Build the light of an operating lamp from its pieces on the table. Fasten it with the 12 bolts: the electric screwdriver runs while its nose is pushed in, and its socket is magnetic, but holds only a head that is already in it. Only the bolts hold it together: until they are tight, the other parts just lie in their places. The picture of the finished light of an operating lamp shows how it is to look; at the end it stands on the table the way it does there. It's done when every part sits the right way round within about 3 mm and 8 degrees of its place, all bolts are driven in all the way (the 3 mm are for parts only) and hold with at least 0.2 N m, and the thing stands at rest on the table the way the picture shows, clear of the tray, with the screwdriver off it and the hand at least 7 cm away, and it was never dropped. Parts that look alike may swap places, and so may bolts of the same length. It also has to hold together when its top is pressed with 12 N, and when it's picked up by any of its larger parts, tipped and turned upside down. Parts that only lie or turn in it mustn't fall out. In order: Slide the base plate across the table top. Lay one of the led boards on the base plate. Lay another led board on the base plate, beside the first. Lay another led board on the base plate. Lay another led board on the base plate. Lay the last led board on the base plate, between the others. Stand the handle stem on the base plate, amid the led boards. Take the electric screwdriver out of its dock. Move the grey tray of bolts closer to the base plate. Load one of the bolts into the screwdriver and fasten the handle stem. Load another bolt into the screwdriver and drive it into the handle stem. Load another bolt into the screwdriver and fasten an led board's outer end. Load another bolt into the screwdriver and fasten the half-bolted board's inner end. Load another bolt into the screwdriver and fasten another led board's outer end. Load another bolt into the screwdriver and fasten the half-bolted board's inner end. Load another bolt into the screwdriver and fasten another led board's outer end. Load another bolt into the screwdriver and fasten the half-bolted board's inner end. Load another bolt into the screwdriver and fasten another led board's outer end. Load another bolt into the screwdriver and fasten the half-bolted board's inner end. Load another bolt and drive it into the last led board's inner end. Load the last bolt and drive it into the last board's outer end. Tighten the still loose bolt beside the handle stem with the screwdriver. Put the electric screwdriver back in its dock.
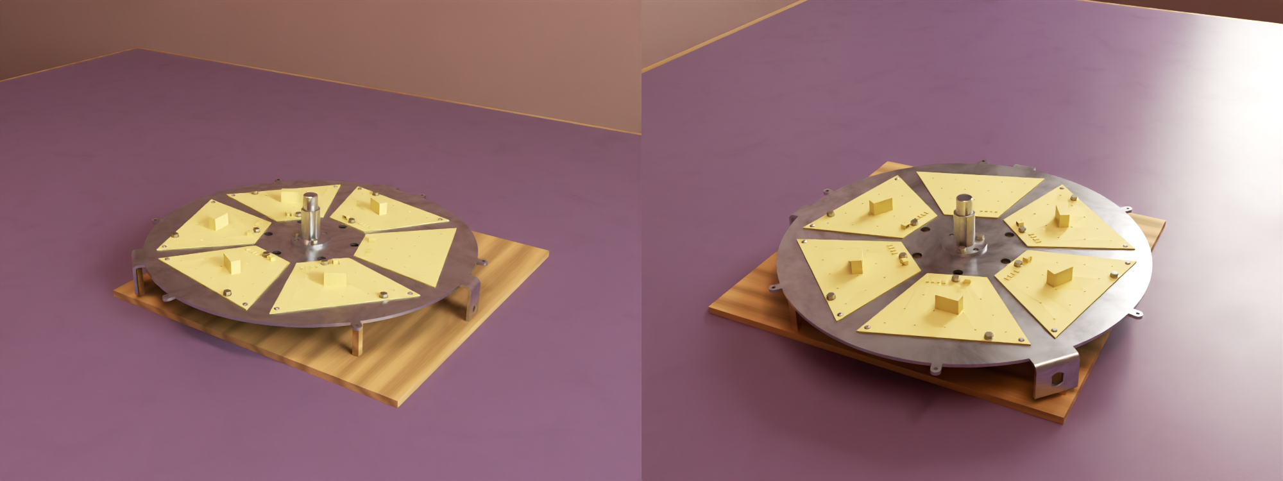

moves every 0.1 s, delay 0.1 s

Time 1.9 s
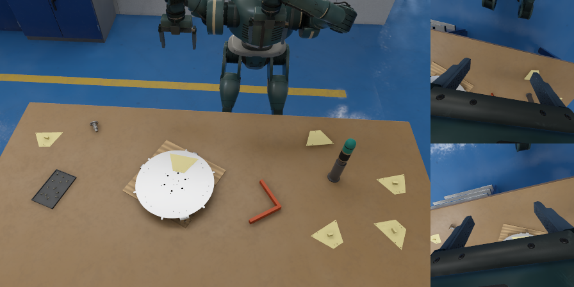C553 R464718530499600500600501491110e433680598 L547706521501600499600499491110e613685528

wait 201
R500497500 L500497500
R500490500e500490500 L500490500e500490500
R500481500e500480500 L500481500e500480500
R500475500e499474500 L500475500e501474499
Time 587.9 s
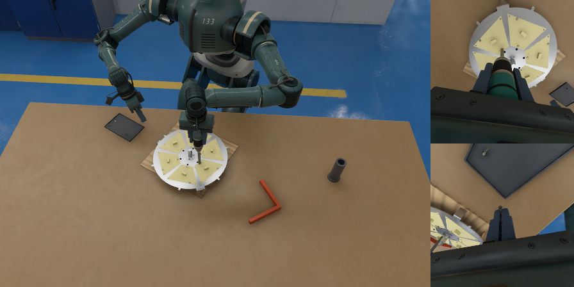C553 R425783494537590477457538582002e377742576 L483749438500600500402500518036e557701450

R517494512476469496500 L500504500
R518494512475470496500
R518494513473471497500
R517494513472473498500
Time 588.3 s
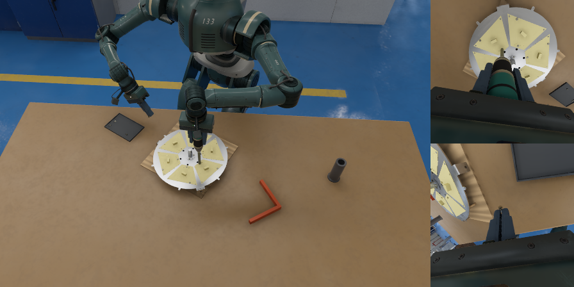C553 R432780499554578468432563537002e376744588 L483749438500600501402500518036e557701450

R515495511471475499500
R513495506469476500500
R510495498468477500500
R505496488467478501500
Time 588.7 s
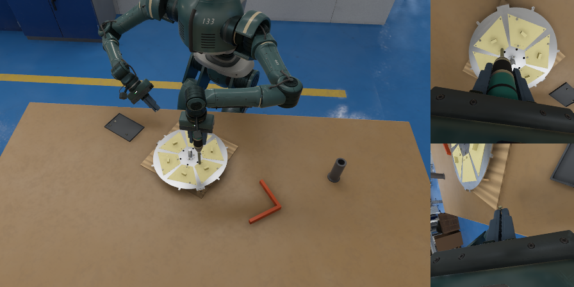C553 R439778503568561460428567481002e378746596 L483749438500600501402500518036e557701450

R501497481466480502500
R499497478465482502500
R499497478464484503500
R499496478463486503500
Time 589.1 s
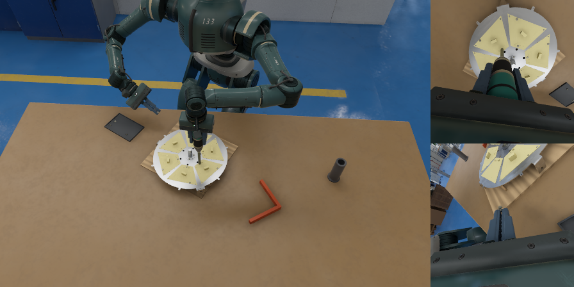C553 R439777494579541455440543433002e384754593 L483749438500600501402500518036e557701450

R499496480466489503500
R499497483473492503500
R499499489482496502500
R499500495
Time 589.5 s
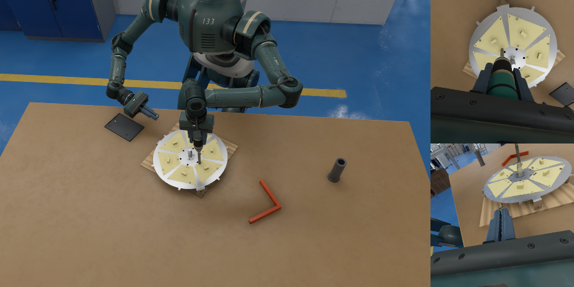C553 R439775486585524453450506414002e391761588 L483749438500600501402500518036e557701450

R499500499498500500500
hold
hold
hold
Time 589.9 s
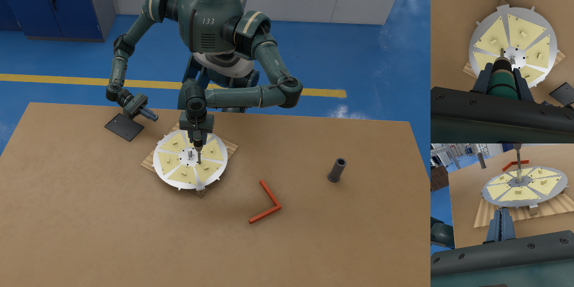C553 R438775485585522452450502413002e391761588 L483749438500600501402500518036e557701450

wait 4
L500503500
L500487500
L500466499
L500463499
L499478501
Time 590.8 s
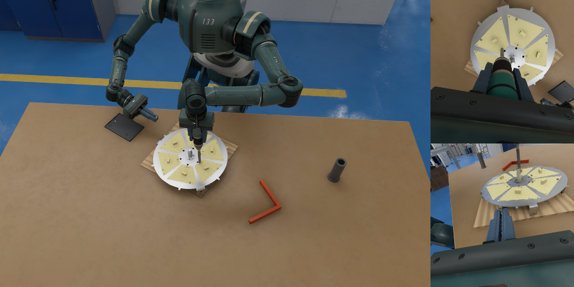C553 R438775485585523452450502413002e391761588 L483740438499600501402499518036e556697450

L498490503
L495487506
L488483514
L480482523
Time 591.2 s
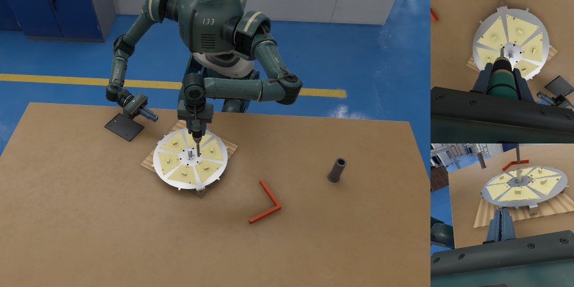C553 R438775485585523452450502413002e391761588 L481735440499600501402499518036e553695450

L474487530
L470492534
L467497538
L466499539e465492500
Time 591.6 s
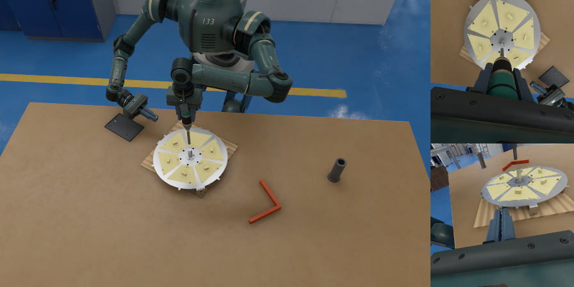C553 R438775485585523452450502413002e391761588 L470730453500600501402500518036e541692449

L466499539
L466498540
L466498540
L466499538
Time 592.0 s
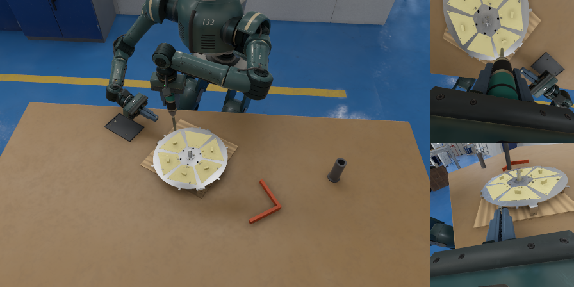C553 R438775485585523452450502413002e391761588 L455730470500600501402500518036e524689450

L469501534
L475503529
L485505520
L493505510
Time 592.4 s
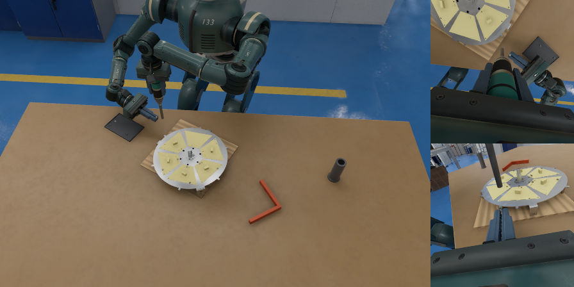C553 R438775485585523452450502413002e391761588 L443731484500600501402500518036e511688454

L498503503
hold
hold
hold
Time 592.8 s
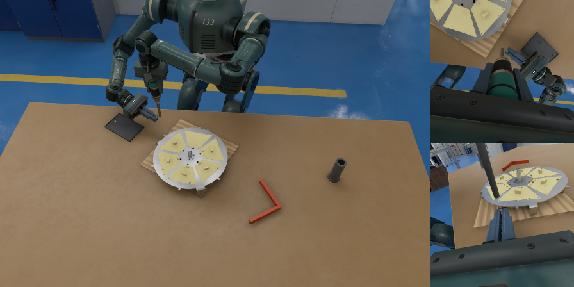C553 R438775485585523452450502413002e391761588 L442733485499600501402499518036e511689454

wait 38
L496500502
L490502505
L488503505
L491503504
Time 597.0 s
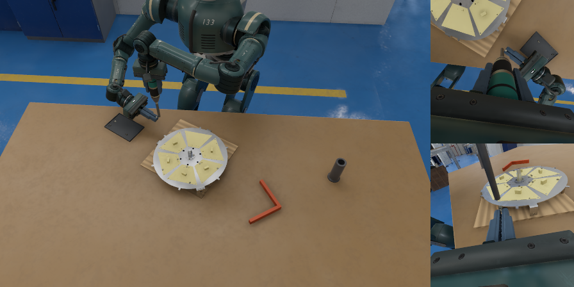C553 R438775485585523452450502413002e391761588 L439734487500600501402499518036e507689455

L495501502
hold
L500499500
hold
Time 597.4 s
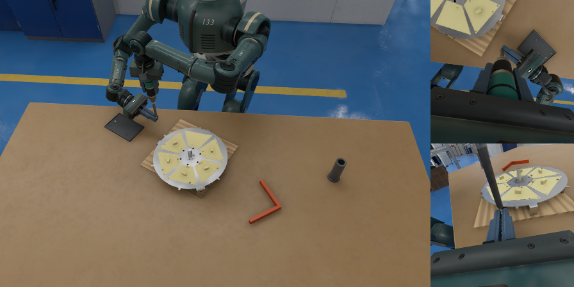C553 R438775485585523452450502413002e391761588 L438734487499600501402499518036e506689456

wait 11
L501500500500498500500
L501501500500492500500
L502501500500485500500
L501500501500481500500
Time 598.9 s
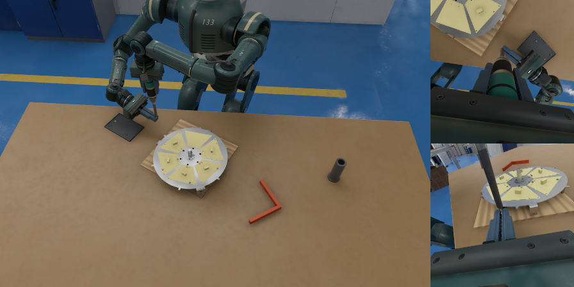C553 R438775485585523452450502413002e391761588 L438735487499600501401499510036e507689456

R500499500 L499500501500480500500
L498500501500480499500
L498500500500480500500
L500500499500481501500
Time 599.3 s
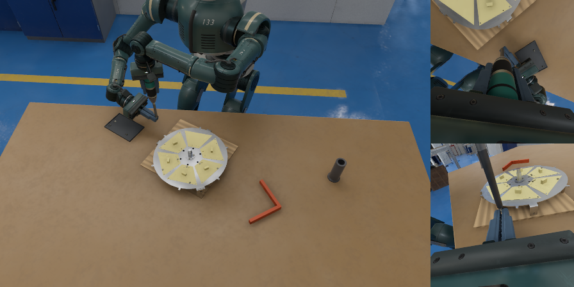C553 R438775485585523452450502413002e391761588 L437735487500600500402500481036e506688456

L501500498500481501500
L501500499500480500500
L501499501500483500500
L500500501500497500500
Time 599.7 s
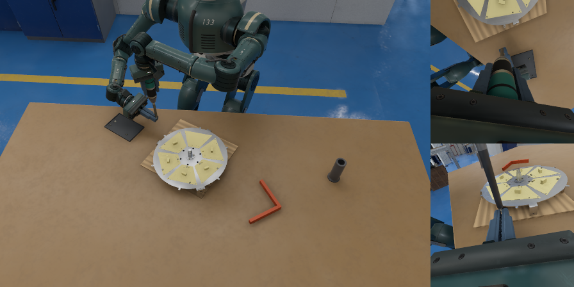C553 R438775485585523452450502413002e391761588 L437735486499600501412500453036e507687456

L499500501500512500500
L499500500500519500500
L500500500500520501500
L501499500500520501500
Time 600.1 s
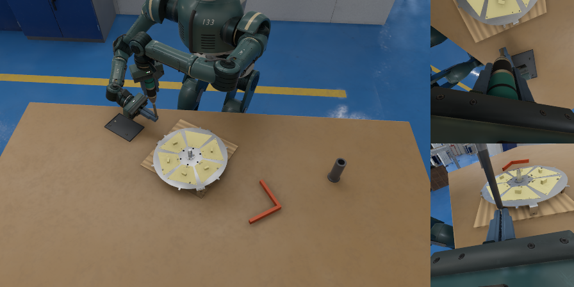C553 R438775485585523452450502413001e391761588 L437735487500600500405500468036e507688456

L500499500500519500500
L500500500500519500500
L500500500500520500500
L500500500500520500500
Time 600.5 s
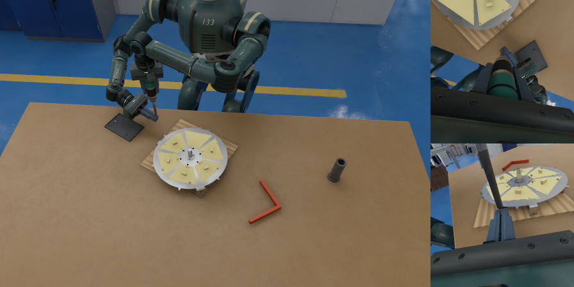C553 R438775485585523452450502413001e391761588 L437735487499600501400499497036e506689456

L500499500500519500500
L500500501500519500500
L500500500500520500500
L500500500500520500500
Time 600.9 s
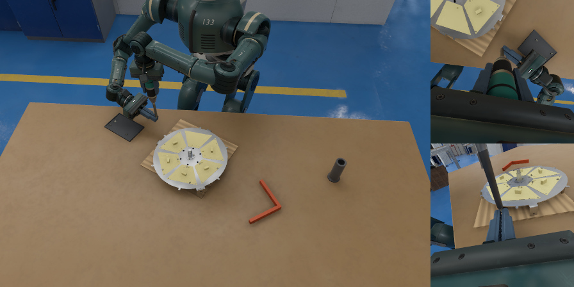C553 R438775485585523452450502413002e391761588 L438735487500600501403499526036e506690456

L500499500500519500500
L500499500500519500500
L500500500500520500500
L500500500500520500500
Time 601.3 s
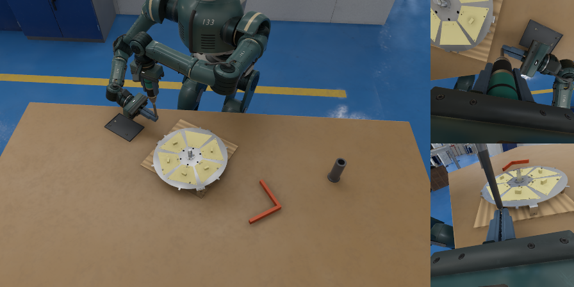C553 R438775485585523452450502413002e391761588 L438735487500600501415499553036e506691456

L500500501500518500500
L500500501500508500500
L500499500500498500500
L500499500500495500500
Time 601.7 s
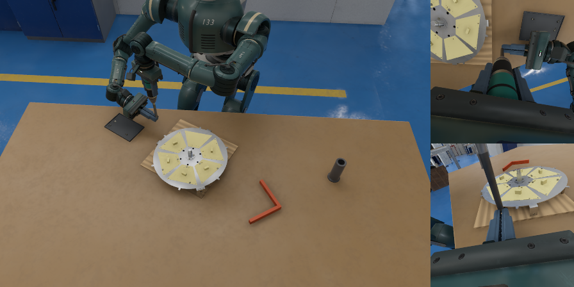C553 R438775485585523452450502413002e391761588 L438735487500600501426499567036e506692456

hold
hold
hold
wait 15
R500500500500499500514
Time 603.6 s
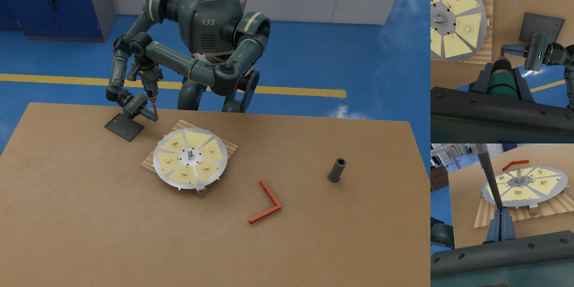C553 R438775485585523452450502413002e391761588 L438735487500600501424499565036e506692456

R500500500500499500507
hold
hold
hold
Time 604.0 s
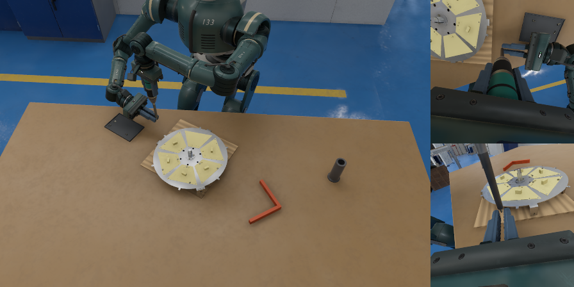C553 R438775485585523453451502413008e391761587 L438735487500600501424499565036e506692456

R499500501 L500497500
R498499502 L500496500
R494499503501501502500 L505494498500499500500
R490500503503501505500 L512494495500497500500
R486503501506500509500 L523496491500494500500
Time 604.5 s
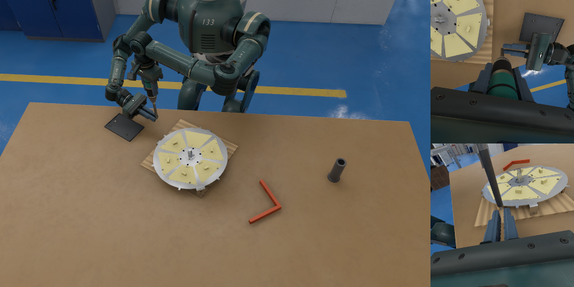C553 R436775486584525452450502413008e389760589 L440734487500600501423499564036e508691455

R483507498510500514500 L535500486500492500500
R480508496512501519500 L544503483500490500500
R479509497514501521500 L548503481500488500500
R478509497514501521500 L549503481500488499500
